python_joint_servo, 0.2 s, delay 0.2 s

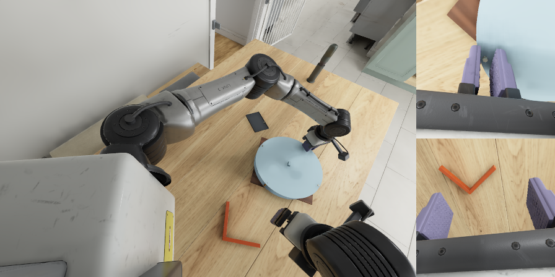R joints 84 14 -78 123 81 -98 67, 362 38 273, 13 11 -98, 64 -77 0, 94. L joints 82 40 -106 66 93 -68 -52, 628 346 66, 0 -1 -100, -98 -20 0, 16. Torso joints 553. Base. Camera 165 66 685, 4 49 -87, 100 -8 0
right.servo_j([1.458, 0.241, -1.367, 2.141, 1.408, -1.709, 1.163])
right.gripper.move(0.094)
left.servo_j([1.427, 0.695, -1.846, 1.145, 1.625, -1.192, -0.913])
left.gripper.move(0.016)
torso.move(0.553)
base.move(0.000, 0.000, 0.000)

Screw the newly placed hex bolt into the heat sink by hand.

right.servo_j([1.461, 0.240, -1.364, 2.140, 1.412, -1.711, 1.163])
left.servo_j([1.422, 0.700, -1.833, 1.153, 1.612, -1.195, -0.527])
